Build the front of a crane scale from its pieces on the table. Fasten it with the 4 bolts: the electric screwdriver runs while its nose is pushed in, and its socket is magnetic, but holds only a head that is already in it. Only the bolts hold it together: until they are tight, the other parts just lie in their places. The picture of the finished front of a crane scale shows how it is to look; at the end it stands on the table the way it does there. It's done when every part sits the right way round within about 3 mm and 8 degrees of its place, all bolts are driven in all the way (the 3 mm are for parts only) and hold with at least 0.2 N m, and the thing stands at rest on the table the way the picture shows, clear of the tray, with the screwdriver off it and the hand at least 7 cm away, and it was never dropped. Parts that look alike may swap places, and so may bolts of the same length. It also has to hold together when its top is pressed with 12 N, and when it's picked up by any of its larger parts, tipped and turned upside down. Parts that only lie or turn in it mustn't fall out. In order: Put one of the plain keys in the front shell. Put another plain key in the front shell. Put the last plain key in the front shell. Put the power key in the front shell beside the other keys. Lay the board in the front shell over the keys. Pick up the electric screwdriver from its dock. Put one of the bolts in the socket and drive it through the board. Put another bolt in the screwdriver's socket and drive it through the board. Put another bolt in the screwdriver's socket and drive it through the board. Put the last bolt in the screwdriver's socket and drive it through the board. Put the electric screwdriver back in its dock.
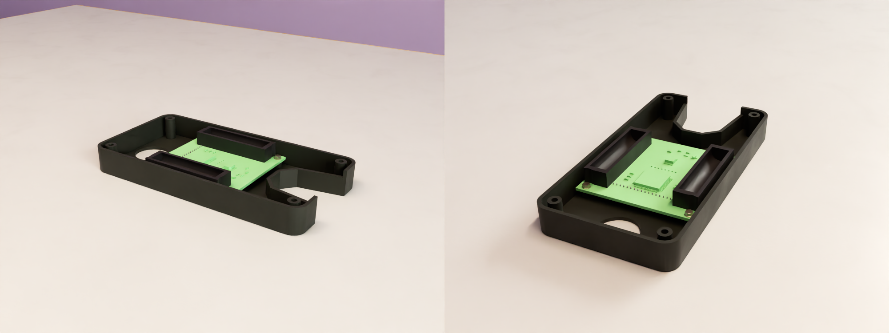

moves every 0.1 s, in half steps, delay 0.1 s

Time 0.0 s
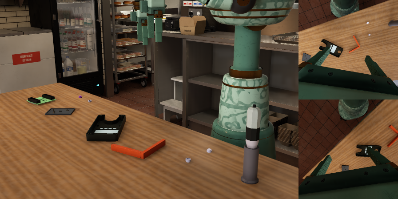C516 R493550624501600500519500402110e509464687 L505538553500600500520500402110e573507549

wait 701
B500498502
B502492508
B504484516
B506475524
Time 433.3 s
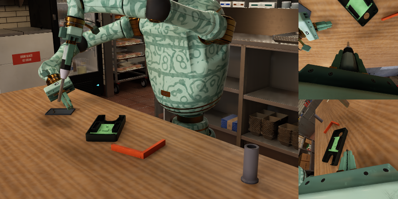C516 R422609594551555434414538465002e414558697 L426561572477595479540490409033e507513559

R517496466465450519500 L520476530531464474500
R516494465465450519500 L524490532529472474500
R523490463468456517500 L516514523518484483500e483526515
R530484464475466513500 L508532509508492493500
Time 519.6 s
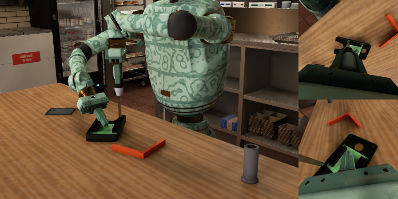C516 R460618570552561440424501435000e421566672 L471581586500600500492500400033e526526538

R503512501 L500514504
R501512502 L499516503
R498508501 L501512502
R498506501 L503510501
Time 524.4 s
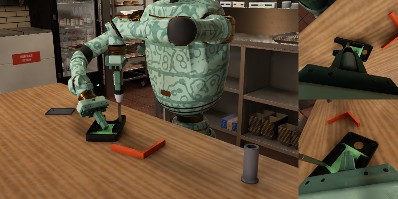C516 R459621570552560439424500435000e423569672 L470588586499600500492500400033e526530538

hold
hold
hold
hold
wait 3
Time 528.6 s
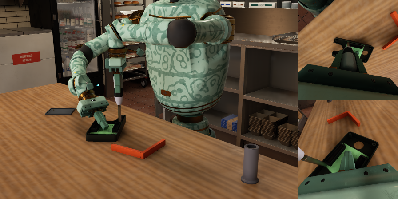C516 R459621570552560439424500435000e423569672 L470590586499600500492500400033e525532538

hold
hold
L500510500
hold
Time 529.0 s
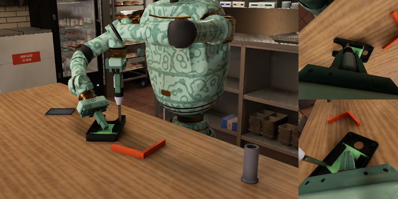C516 R459621570552560439424500435000e423569672 L470590586499600500492500400033e526532538

hold
L502510499
hold
L500512500
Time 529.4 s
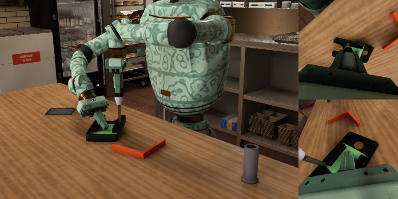C516 R459621570552560439424500435000e423569672 L470590586499600500492500400033e525532538

hold
hold
L502510499
hold
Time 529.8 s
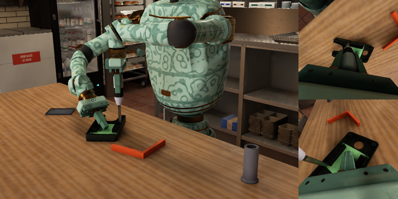C516 R459621570552560439424500435000e423569672 L470590586499600500492500400033e525532538

hold
hold
L501512502
hold
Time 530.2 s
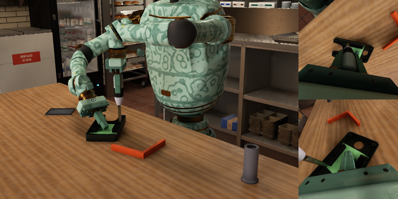C516 R459621570552560439424500435000e423569672 L470590585499600500492500400034e526532538

hold
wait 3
Le498414513
hold
hold
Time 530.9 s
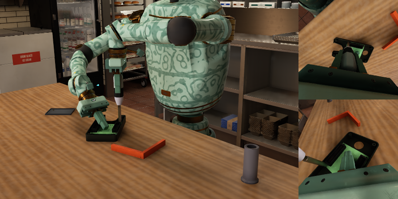C516 R459621570552560439424500435000e422569672 L470590586499600499492499400033e525525539

hold
L502510499
hold
hold
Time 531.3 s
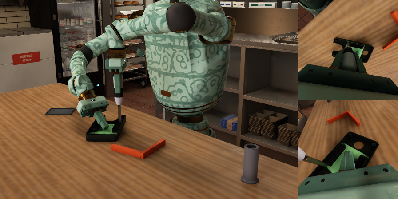C516 R459621570552560439424500435000e422569672 L470590586499600499492499400033e525520540

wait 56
L503508501
L503500501
L503492501
L500488500
L500480500
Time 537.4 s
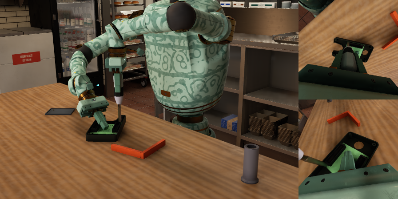C516 R459621570552560439424500435000e422569672 L470589586499600499492499400033e525519540

L501464502
L503450501
L500434500
R501504502 L497430502
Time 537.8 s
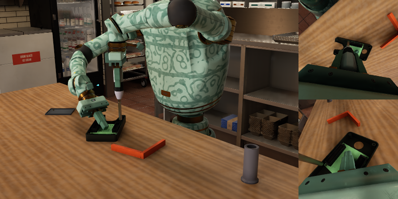C516 R459621570552560439424500435000e422569672 L471583586499600500492500400033e526515541

R504492502 L499444503
R497474506 L501464502
R479456524501500502500 L503482501
R461456544504500502500
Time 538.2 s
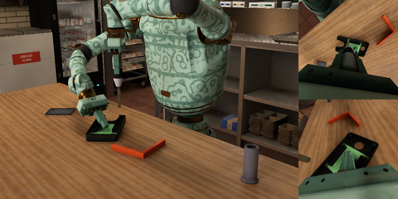C516 R459619570552561440424500435000e421567673 L470572586499600500492500400033e528508542

R444466563509502507500
R436480573515504510500 L500498500
R432490577522506513500
R432496577525508515500
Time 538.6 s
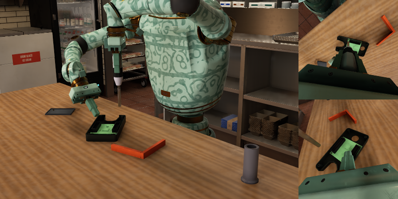C516 R448612582548566442422501437000e415558684 L470571586500600500492500400033e528508542

R429502579529508518500e483444542
R426502583529508518514
R426500583529508518506
R425500582529510518500 L501496502
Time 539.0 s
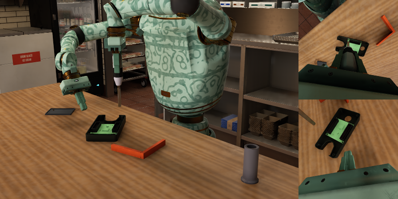C516 R433611599536581454419503442012e412548694 L470571586500600500492500400033e528508542

R424502580529510518500
R421502579529508518505
R422502581529508518500
R422500584529508518500e502466522
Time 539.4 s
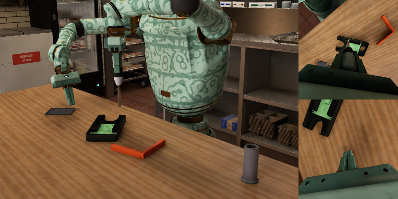C516 R417612616522593469414503449004e411540701 L470571586499600500492500400033e528508542

R420498580527508519500
R419500578527510519500
R422504581529508518500
R434514574525508515500
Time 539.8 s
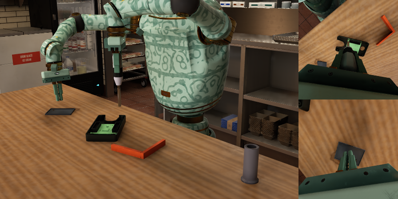C516 R400612632508599487411502455004e412534706 L470571586499600500492500400033e528508542

R458534551516506511500
R479546527509502507500
R493546509
R498534501
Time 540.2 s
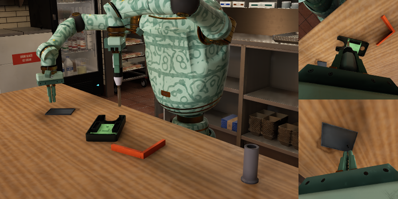C516 R390618643501600499409500458004e412535707 L470571586499600500492500400033e528508542

R502518499
hold
hold
hold
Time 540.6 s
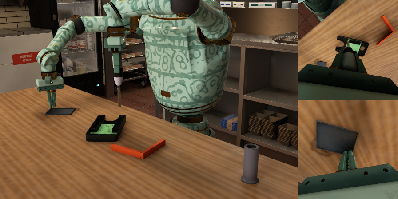C516 R390623643500600499409500458004e412537705 L470571586500600500492500400033e528508542

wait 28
R502502499
R504508495
R508508493500502500500
R506504494
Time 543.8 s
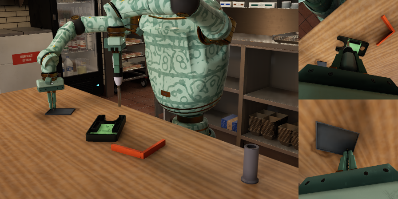C516 R391624643500600500409500459004e412538705 L470571586500600500492500400033e528508542

R505502492
R504500491
R506500490
R506500490
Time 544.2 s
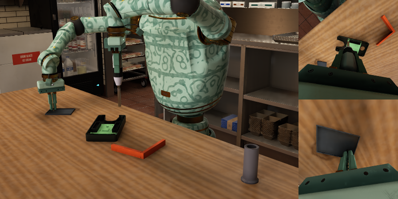C516 R391625641500600499409500459004e411539703 L470571586500600500492500400033e528508542

R505500492
hold
hold
hold
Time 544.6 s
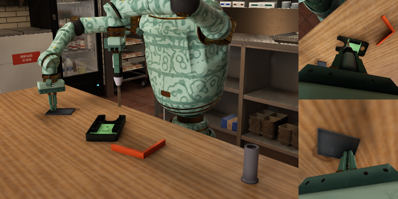C516 R392625639500600499409500459004e411539702 L470571586500600500492500400033e528508542

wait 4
R501500502
hold
R501502502
R501504502
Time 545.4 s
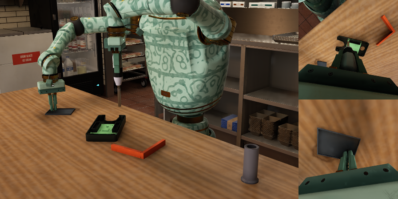C516 R392625640500600499409500459004e411539702 L470571586500600500492500400033e528508542

R501506502
hold
R501498502
hold
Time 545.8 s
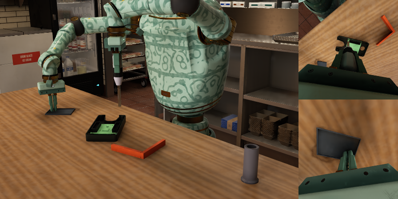C516 R392626640500600499409500459004e411539702 L470571586499600500492500400033e528508542

hold
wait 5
R502500499
R502502499500500500495
hold
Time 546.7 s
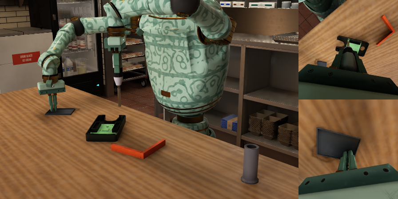C516 R392626640500600500409500459004e411539702 L470571586500600500492500400033e528508542

hold
hold
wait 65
R501498502
R501486502
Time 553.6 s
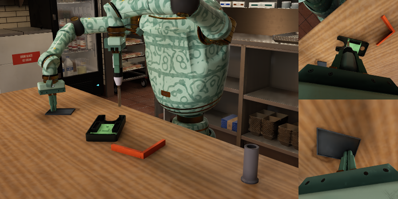C516 R392626640500600500409500459001e411539702 L470571586500600500492500400033e528508542

R502468499 L499496498
R507442491496498498500 L487492494501496509500
R514426480491496493500 L470488485502490520500
R533442453481490483500 L448482471505484532500
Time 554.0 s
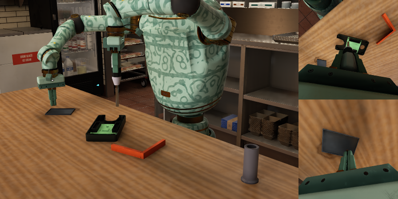C516 R393617638501600497409500458001e411536703 L468571585495600501494500400033e529508542

R551470426469484472500 L428476457508478542500
R560492409462482467500 L415474450511474547500
R561500406458482464500 L412472450511470547500
R561500406455480464500 L411468452513466538500
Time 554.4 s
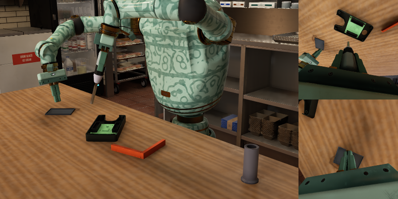C516 R403611623522595477415507448001e411538702 L452566576466594503510507401033e533513537

R559496407455480464500 L416464459517462525500
R559494407456482465500 L433466473517458501500
R560492409456482465500 L452468486515458477500
R563490409455482464500 L478470502511462459500
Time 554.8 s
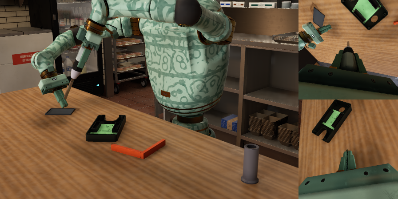C516 R415610603549575456426509433001e412549694 L437560568457590502537520409033e529515539

R563490409455482464500 L497474511506466452500
R560492409458482464500 L508480514502472452500
R558494410459482466500 L510490513500478456500
R554488426469486474500 L508512509498486473500e457518542
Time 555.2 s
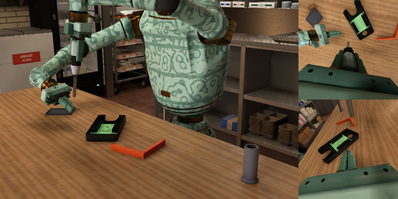C516 R428608584572543446439505421001e418562678 L436556569490600500562506421033e514507555

R551480444479492484500e529516443 L505530504498494489500
R540476465490498492500 L503534501e494524494
R530470480e510486489 L504518502
R520490495500500500500 L505514504e499514494
